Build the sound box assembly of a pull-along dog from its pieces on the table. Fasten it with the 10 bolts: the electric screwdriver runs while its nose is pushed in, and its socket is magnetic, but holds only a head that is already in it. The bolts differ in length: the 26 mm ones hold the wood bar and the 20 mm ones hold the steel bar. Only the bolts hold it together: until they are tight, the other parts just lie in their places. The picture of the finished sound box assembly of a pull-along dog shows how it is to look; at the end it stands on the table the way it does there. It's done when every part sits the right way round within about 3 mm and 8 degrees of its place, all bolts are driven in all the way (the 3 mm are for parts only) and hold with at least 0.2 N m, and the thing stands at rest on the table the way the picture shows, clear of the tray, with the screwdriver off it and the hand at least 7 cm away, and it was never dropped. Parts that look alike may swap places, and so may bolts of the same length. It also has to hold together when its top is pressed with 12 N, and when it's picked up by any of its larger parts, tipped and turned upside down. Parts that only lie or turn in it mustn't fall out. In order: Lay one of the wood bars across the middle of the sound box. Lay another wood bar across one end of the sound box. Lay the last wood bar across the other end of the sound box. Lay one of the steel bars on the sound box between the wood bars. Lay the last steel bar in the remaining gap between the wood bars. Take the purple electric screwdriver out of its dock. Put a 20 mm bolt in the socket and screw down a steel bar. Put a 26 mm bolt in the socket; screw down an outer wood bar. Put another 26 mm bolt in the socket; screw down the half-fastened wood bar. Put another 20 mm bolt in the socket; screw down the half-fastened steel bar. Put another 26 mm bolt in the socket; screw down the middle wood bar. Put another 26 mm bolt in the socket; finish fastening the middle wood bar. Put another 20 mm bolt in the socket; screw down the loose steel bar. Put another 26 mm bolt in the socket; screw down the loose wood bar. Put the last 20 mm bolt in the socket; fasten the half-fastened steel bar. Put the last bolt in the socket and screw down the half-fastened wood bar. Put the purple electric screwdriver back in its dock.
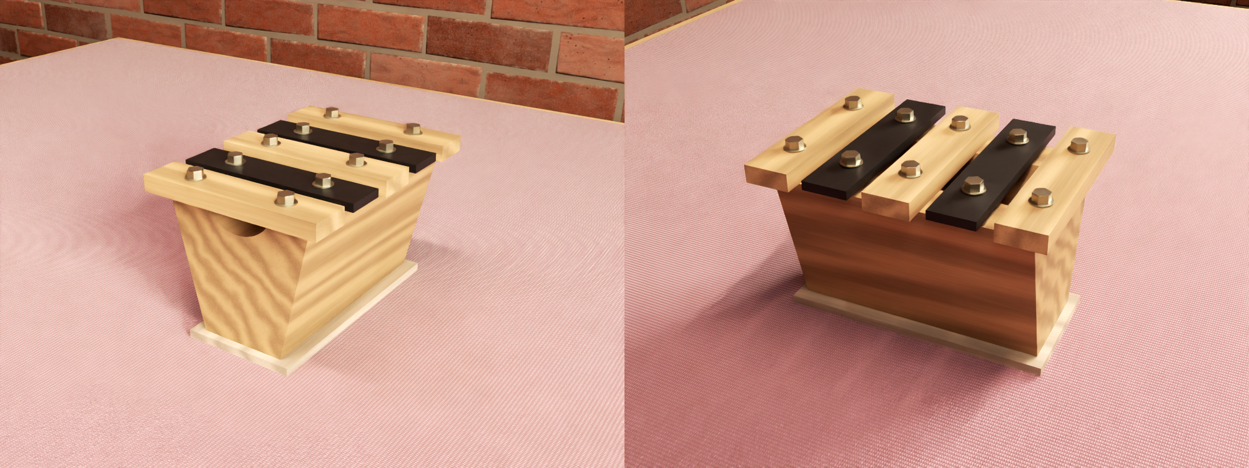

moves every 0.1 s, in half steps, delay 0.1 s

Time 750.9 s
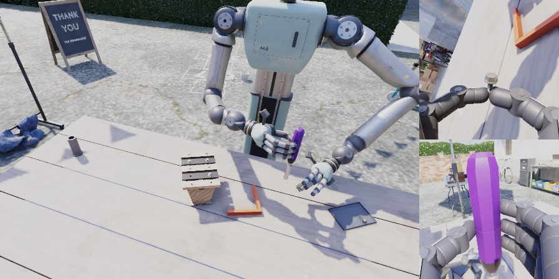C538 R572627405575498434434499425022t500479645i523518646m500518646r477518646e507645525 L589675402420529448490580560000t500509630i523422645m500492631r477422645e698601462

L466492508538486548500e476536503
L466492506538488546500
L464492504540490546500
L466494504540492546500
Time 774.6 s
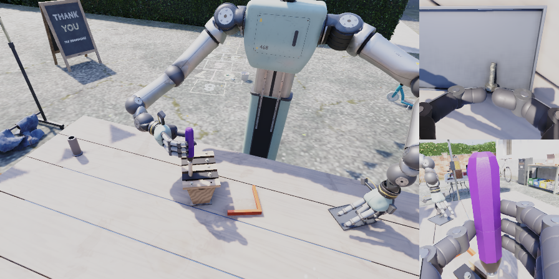C538 R485635414578498437437499422022t500479645i523518646m500518646r477518646e461621526 L652696386492600499598508518005t500512629i523398630m500490630r477398630e689586443

R502510504
hold
hold
hold
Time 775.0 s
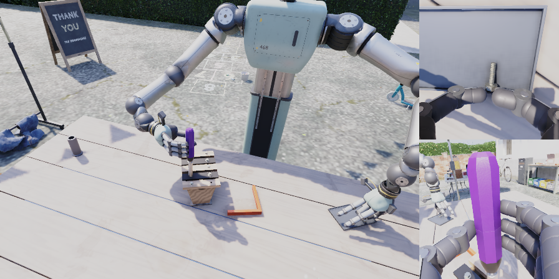C538 R485636414578498437437499422022t500479645i523518646m500518646r477518646e461621526 L652696386492600499598508518005t500512629i523398630m500490630r477398630e689586443

R500510504
hold
R500508504502500502500
R500508504
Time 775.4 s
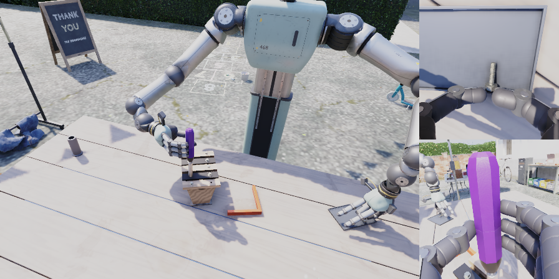C538 R485636414578498437437499422022t500479645i523518646m500518646r477518646e461621526 L652696386492600499598508518005t500512629i523398630m500490630r477398630e689586443

R500510504
R500510504502500502500
hold
R500508504504500502500
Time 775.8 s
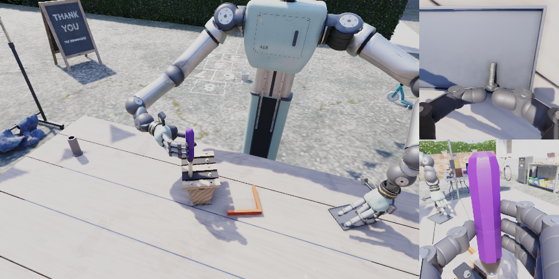C538 R485636414578499437437499422022t500479645i523518646m500518646r477518646e461621526 L652696386492600499598508518005t500512629i523398630m500490630r477398630e689586443

hold
R500510504
hold
hold
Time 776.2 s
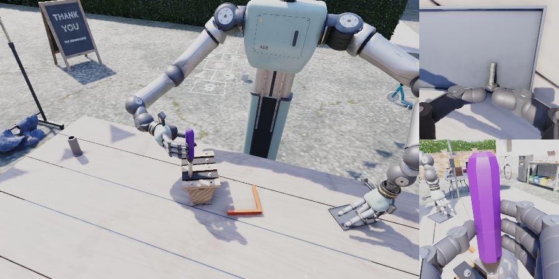C538 R485637414578500437437499422022t500479645i523518646m500518646r477518646e461620526 L652696386492600499598508518005t500512629i523398630m500490630r477398630e689586443

hold
R500510504502502502500t500529486i500479491m500480491r500480491
Ri500480492m500481492
Ri500481492r500481492
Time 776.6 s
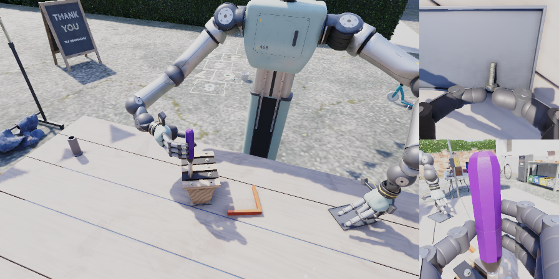C538 R485637414578500437437499422022t500479644i523519646m500518647r477518647e461621526 L652696386492600499598508518005t500512629i523398630m500490630r477398630e689586443

Rm500482493
R500510504
hold
hold
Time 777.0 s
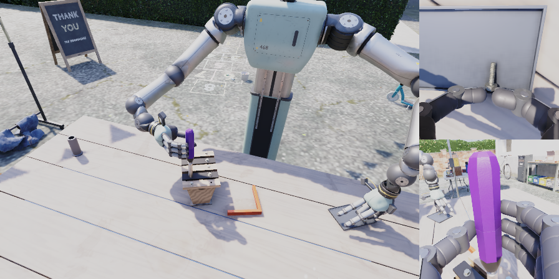C538 R485637414578500437437499422022t500479644i523518646m500518647r477518646e461621526 L652696386492600499598508518005t500512629i523398630m500490630r477398630e689586443

hold
hold
hold
hold
Re508512492
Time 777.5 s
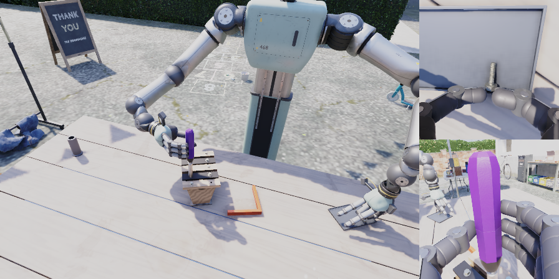C538 R485637414578500437437499422022t500479644i523518646m500518647r477518646e461621526 L652696386492600499598508518005t500512629i523398630m500490630r477398630e689586443

hold
hold
hold
hold
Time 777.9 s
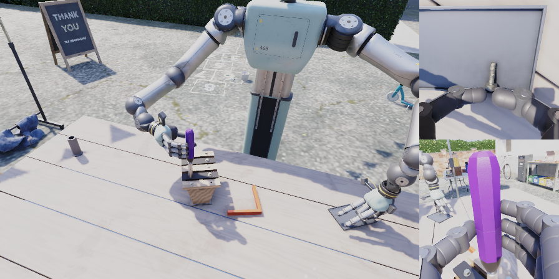C538 R485637414578500437437499422022t500479644i523518646m500518647r477518646e462622525 L652696386492600499598508518005t500512629i523398630m500490630r477398630e689586443

hold
hold
hold
hold
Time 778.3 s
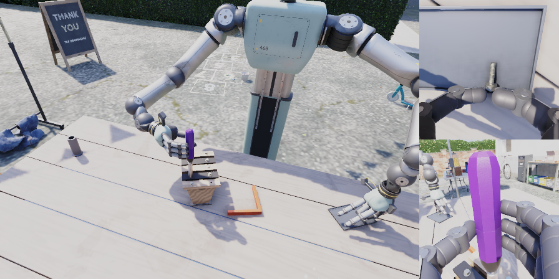C538 R485637414578500437437499422022t500479644i523518646m500518647r477518646e462622525 L652696386492600499598508518005t500512629i523398630m500490630r477398630e689586443

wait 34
Rt500530486
hold
hold
hold
hold
hold
hold
hold
hold
hold
hold
hold
hold
hold
hold
hold
hold
hold
hold
R500508504 L498500508498502500500
R500502504e494496506 L497502514
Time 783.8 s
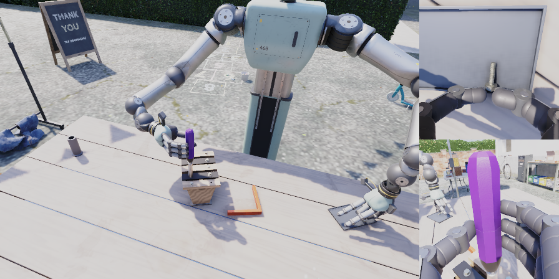C538 R485637414578500437437499422022t500479645i523518646m500518646r477518646e462622525 L652696386492600499598508518005t500512629i523398630m500490630r477398630e689586443

R500492504 L497506516500504502500
R502480504e490492510 L495510514500504502500
R502472504 L498512508
R502464506 L500512504
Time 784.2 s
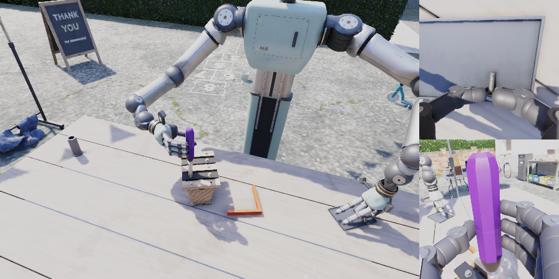C538 R486635414578501437437500422022t500479645i523518646m500518646r477518646e461622527 L652698389491600498598509515005t500512629i523398630m500490630r477398630e690586444

R502474508 L502512504
R502484504 L500510504
L500506502
L500502502
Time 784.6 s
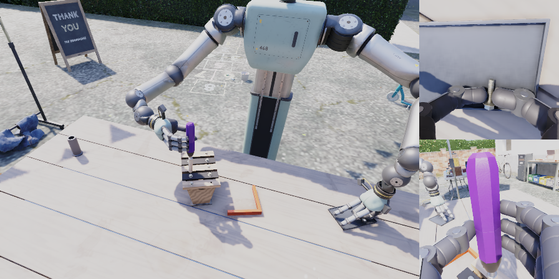C538 R486630415578501437437499422022t500479645i523518646m500518646r477518646e460621529 L651701389491600498598509515005t500512629i523398630m500490630r477398630e690587444

hold
hold
Lt500498501m500503500
Lt500496500m500505500
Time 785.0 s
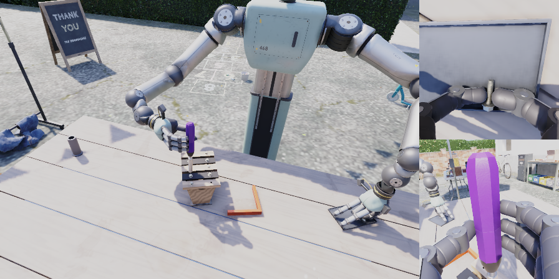C538 R486630415578501437437499422022t500479645i523518646m500518646r477518646e460621529 L651701389491600498598509515004t500512628i523398630m500490630r477398630e689588444

Lt500496501
Lt500496498i500501500m500508495r500501501
Lt500490493i500503503m500518486r500506505
L500496502t500484487i500506505m500526477
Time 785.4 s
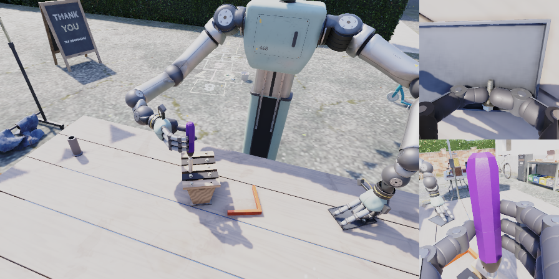C538 R486630415578501437437499422022t500479645i523518646m500518646r477518646e460621529 L651701389491600498598509515000t500510629i523400631m500492630r477398630e690588444

L500488502i500506505m500525479r500506505
L500480502t500483488i500507505m500526479r500506505
R500496504 L500476502i500506504r500507505
L500472502t500484489i500505503r500507505
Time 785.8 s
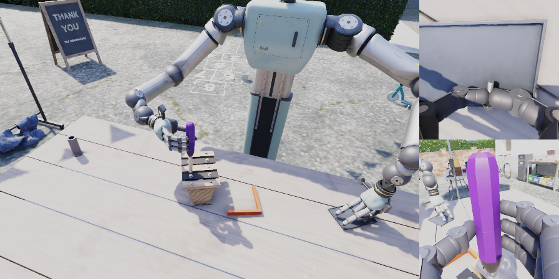C538 R486630415578501437437499422022t500479645i523518646m500518646r477518646e460621529 L651698389491600498598509515000t500508627i523407637m500494629r477406636e690587444

L500472502t500487491i500506504m500523483e502484496
L500476502t500489493i500506503m500520486r500504502
L502484502t500491494i500504502m500516489r500501501
L500492502t500493496i500501500m500513492
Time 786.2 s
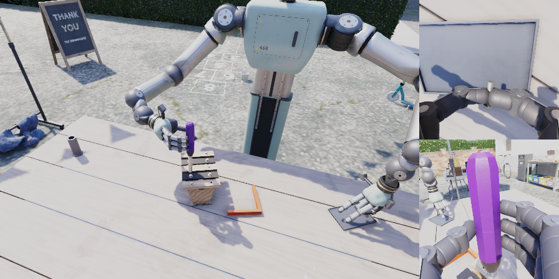C538 R485630415578501437437499422022t500479645i523518646m500518646r477518646e460621529 L652693389491600498598509515000t500508628i523415642m500494630r477413641e692583445

Rt500531485 Lt500495497i500498499m500509494r500499499
Lt500498499i500496498m500505497r500494496
Lt500499499i500494496m500503498r500492494
L500498502i500493496r500490493
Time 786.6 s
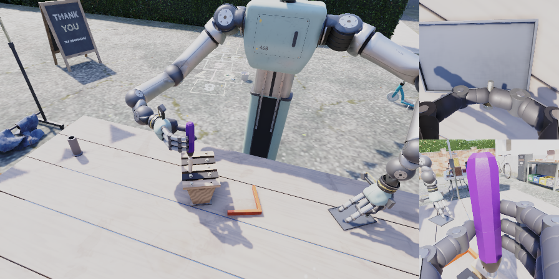C538 R486630415578501437437499422022t500479645i523518646m500518646r477518646e460621529 L651693389491600498598509515000t500508628i523412640m500494630r477411640e692583445

Li500494496
Li500496497m500504497
Lt500496498i500496497m500506497r500498498
Rm500482493
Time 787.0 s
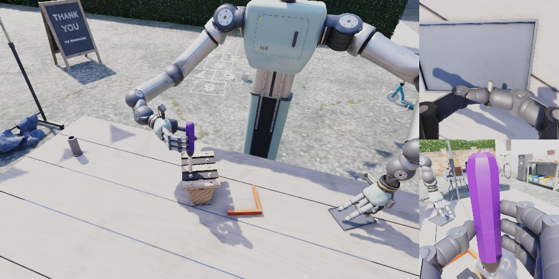C538 R486630415578501437437499422022t500479645i523518646m500518646r477518646e460621529 L651693389491600498598509515000t500509628i523408638m500494630r477403634e692583445

Lt500495498i500495496m500507496r500501500
Lt500495497m500508495r500503502
Lt500494497m500509495r500504503
Lt500494496i500501501m500510494
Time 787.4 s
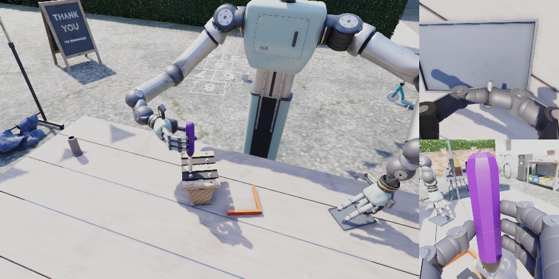C538 R486630415578501437437499422022t500479645i523518646m500518646r477518646e460621529 L651693389491600498598509515000t500508628i523403634m500494630r477404635e692583445

Li500503502m500511493r500503502
Lt500496498i500502501m500507496
Lt500498499i500500499m500505498r500499500
Li500500499r500498498
Lt500497498i500499500r500498498
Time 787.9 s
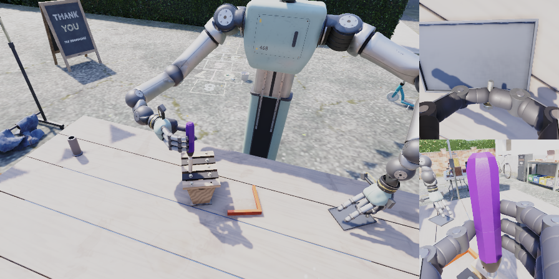C538 R486630415578501437437499422022t500479645i523518646m500518646r477518646e460621529 L651693389491600498598509515000t500508629i523405635m500494631r477407637e692583445

Ri500483493 Li500499500r500496497
hold
Li500498498
hold
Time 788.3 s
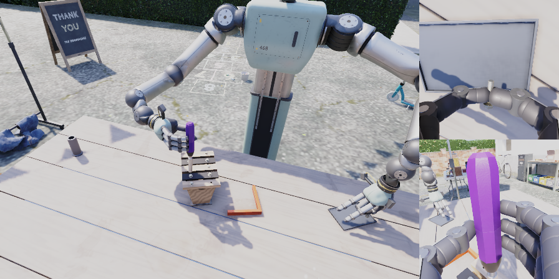C538 R486630415578501437437499422022t500479645i523518646m500518646r477518646e460621529 L651693389491600498598509515000t500509629i523404635m500494631r477405635e692583445

hold
hold
hold
hold
Lm500505497
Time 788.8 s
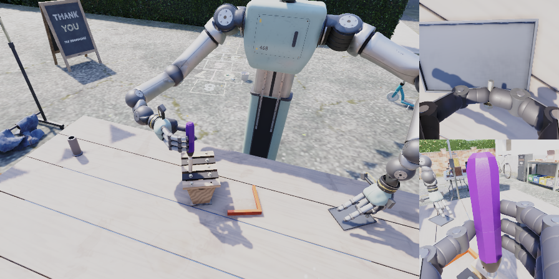C538 R486630415578501437437499422022t500479645i523518646m500518646r477518646e460621529 L651693389491600498598509515000t500509629i523405636m500494631r477402633e692583445

Li500496497m500506496
Lt500496497
Lt500495497i500497498m500507496r500501500
Li500499499m500508495
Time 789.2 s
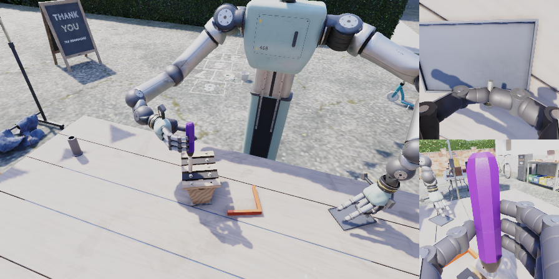C538 R486630415578501437437499422022t500479645i523518646m500518646r477518646e460621529 L651693389491600498598509515000t500509629i523402634m500494631r477402633e692583445

Lt500494496m500509494
Lt500495497i500501501m500507496
Lt500497498m500505497
Li500501500r500495496
Li500499499r500494495
